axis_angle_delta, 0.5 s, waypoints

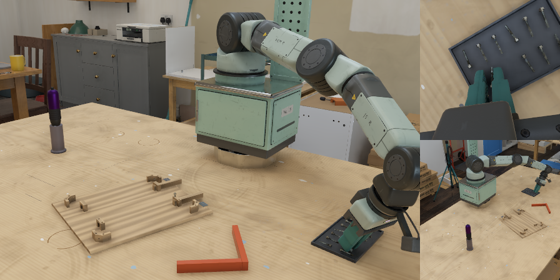R 323 432 23, -20 -43 -88, -90 43 0, 11. Camera 1094 614 485, -78 -53 -33, -57 82 2

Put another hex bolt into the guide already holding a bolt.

position: -0.5 0.3 -0.1; rotation: 0.33 0.27 0.90 0.9
